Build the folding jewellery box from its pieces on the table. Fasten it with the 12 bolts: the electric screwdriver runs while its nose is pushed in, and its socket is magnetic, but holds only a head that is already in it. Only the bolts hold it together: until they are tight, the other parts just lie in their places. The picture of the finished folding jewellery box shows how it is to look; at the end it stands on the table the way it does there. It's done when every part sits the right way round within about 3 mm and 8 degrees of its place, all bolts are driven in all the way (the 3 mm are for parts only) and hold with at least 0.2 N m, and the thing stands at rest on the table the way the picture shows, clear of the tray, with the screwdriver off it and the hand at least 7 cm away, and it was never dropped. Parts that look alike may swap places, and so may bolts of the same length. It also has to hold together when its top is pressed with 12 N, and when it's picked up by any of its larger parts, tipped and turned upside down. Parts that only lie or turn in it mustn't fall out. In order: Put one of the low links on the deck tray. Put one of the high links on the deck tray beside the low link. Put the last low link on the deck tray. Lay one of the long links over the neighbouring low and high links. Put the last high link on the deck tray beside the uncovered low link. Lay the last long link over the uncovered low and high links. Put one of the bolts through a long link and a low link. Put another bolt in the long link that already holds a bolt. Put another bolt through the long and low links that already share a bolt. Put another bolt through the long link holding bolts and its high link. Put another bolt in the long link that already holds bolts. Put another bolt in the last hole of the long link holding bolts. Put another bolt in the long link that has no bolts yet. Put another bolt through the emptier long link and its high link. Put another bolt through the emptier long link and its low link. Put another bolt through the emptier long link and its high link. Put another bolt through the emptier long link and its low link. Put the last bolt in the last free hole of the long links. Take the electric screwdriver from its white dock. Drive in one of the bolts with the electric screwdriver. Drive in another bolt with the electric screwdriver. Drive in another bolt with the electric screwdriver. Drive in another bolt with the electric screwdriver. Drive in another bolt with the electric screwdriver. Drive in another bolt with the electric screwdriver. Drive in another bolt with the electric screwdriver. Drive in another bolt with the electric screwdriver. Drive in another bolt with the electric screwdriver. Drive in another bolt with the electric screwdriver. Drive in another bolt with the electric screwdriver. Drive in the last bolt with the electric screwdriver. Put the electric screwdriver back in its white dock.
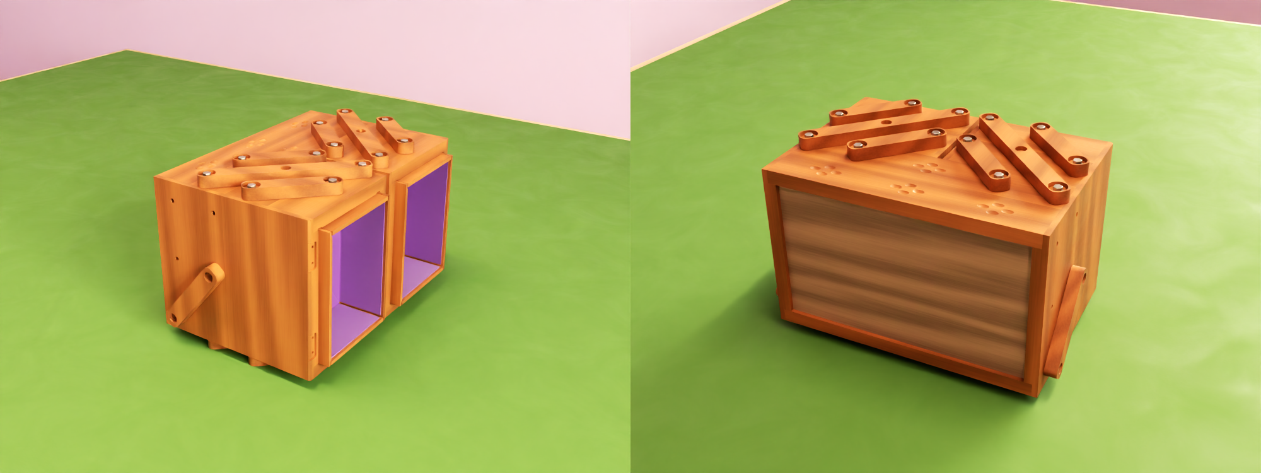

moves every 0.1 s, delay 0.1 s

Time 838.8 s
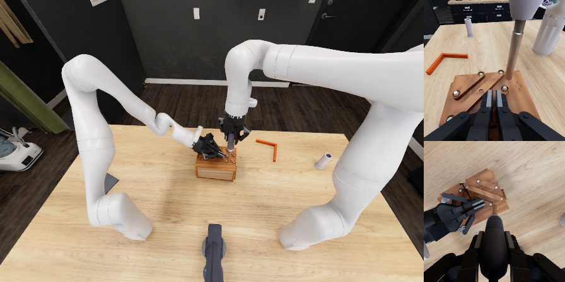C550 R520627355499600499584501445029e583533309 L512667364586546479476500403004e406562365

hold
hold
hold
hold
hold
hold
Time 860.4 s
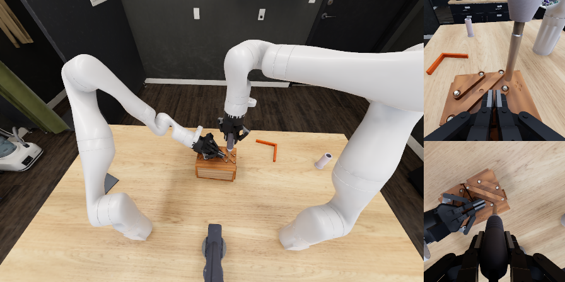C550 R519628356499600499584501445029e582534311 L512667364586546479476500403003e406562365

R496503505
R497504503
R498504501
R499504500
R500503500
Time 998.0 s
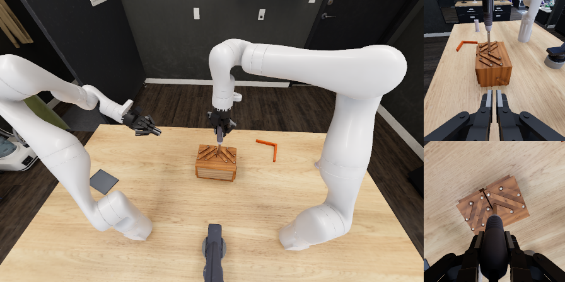C550 R509631369498600499584501445029e575540325 L436643381586546479476500403005e379552340

R501505500
hold
R500505500
hold
hold
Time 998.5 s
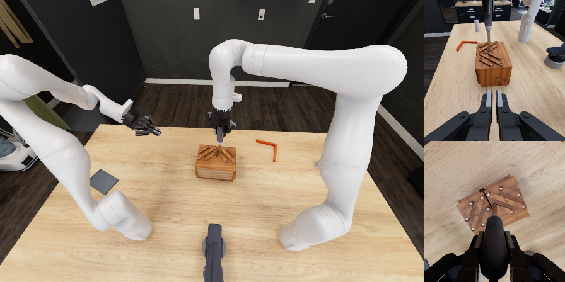C550 R509631369499600499584501445029e575540325 L436643381586546479476500403005e379552340

hold
hold
hold
hold
hold
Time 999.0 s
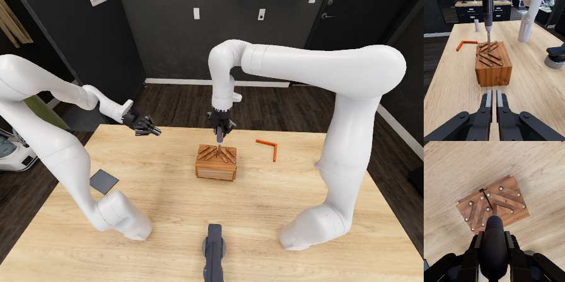C550 R509632369499600499584501445029e575540325 L436643381586546479476500403005e379552340

hold
hold
hold
hold
hold
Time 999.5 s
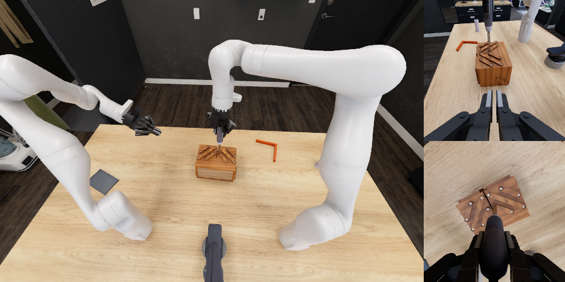C550 R509632369499600499584501445029e575540325 L436643381586546479476500403005e379552340

hold
hold
R500504500
hold
hold
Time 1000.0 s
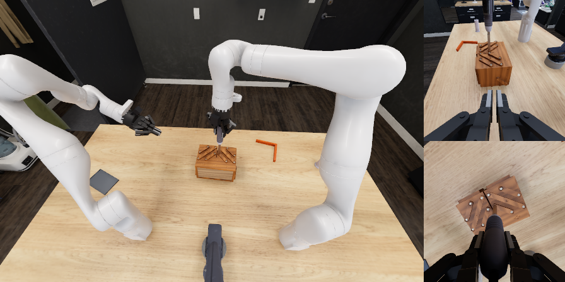C550 R509632369499600499584501445029e575540325 L436643381586546479476500403005e379552340

hold
R500505500
hold
hold
hold
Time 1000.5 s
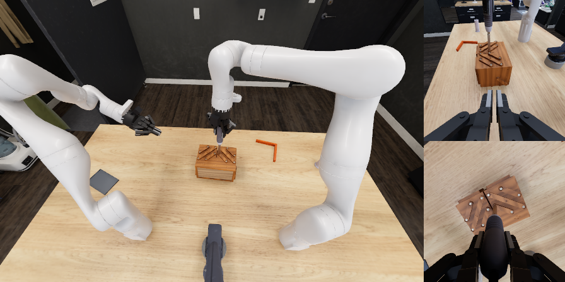C550 R509632369499600499584500445029e574540326 L436643381586546479476500403005e379552340

R501505500
hold
R501504501
hold
R500505501
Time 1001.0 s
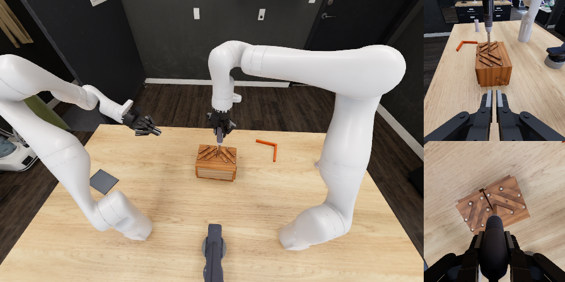C550 R509632369499600499584501446029e575540326 L436643381586546479476500403005e379552340

hold
hold
R500505501
hold
R500505500
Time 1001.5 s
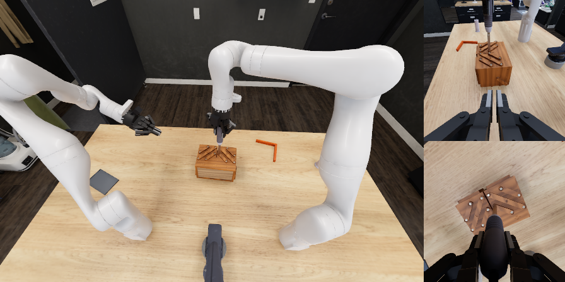C550 R509632369499600499584500445029e574540326 L436643381586546479476500403005e379552340

hold
hold
hold
hold
hold
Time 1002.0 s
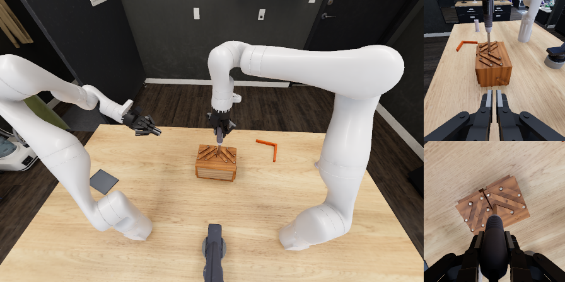C550 R509633369499600499584500445029e574540326 L436643381586546479476500403005e379552340

hold
hold
hold
hold
hold
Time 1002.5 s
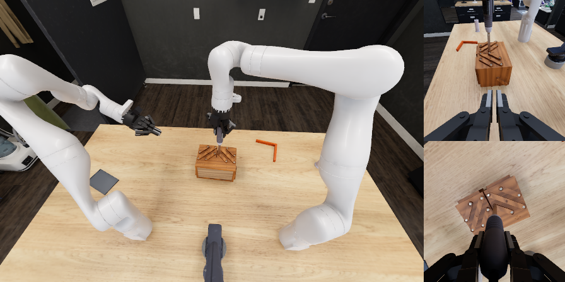C550 R509633369499600499584500445029e574540326 L436643381586546479476500403005e379552340

hold
hold
hold
hold
hold
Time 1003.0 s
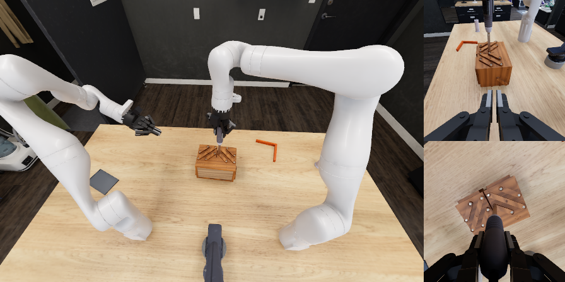C550 R509632369499600499584500445029e574540326 L436643381586546479476500403005e379552340

hold
hold
hold
hold
R501502501
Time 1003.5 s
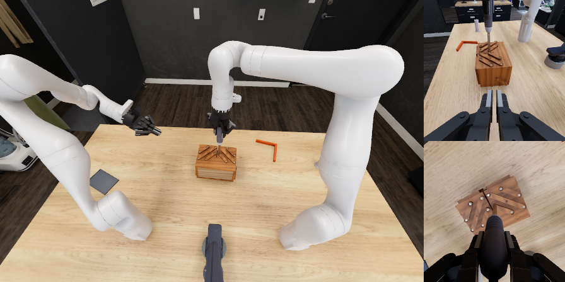C550 R509632369499600499584500445029e574540326 L436643381586546479476500403005e379552340

R501498500
R501494500
R501492500
R501489501
R500491503
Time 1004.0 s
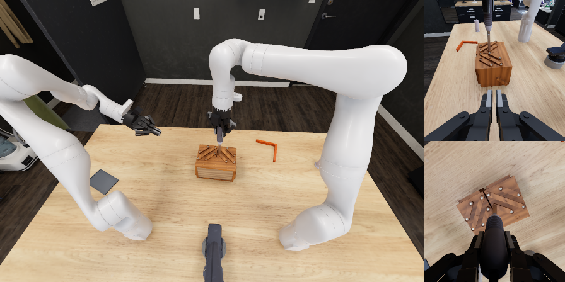C550 R509630369499600499584501445029e575540325 L436643381586546479476500403005e379552340

R499494507
R500496514
R501497516
R502499512
R501500507
